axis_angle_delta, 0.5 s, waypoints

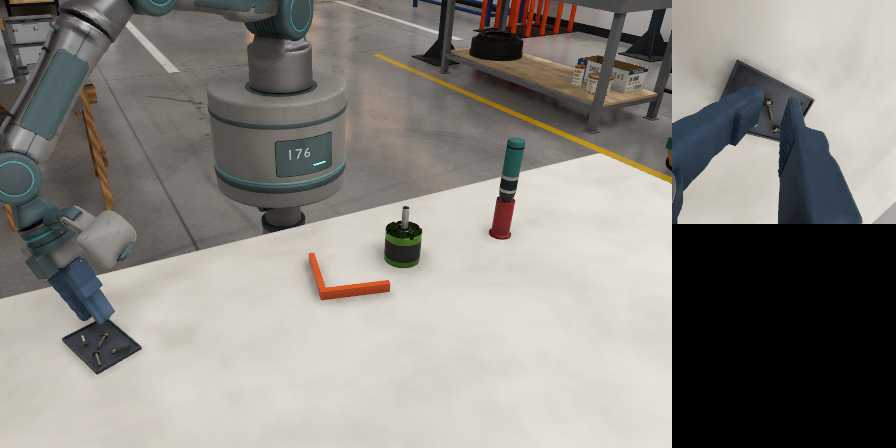R 470 -508 55, 24 30 -92, 77 52 37, 22. Base. Camera 1274 -501 635, -77 40 -50, 46 89 1

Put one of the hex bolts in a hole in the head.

position: 0.3 -0.1 0.2; rotation: 0.50 -0.32 -0.80 34.4
base: 0.0 0.0 0.0
